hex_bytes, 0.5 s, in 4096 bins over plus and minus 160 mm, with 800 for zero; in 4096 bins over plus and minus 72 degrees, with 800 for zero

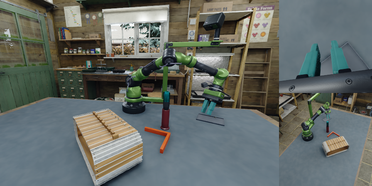R 379 291 676, -34 92 -18, -48 0 88, 24. Camera 366, 0 26 97, 100 0 0

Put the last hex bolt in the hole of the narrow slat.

3778877AC8175F5792BE3
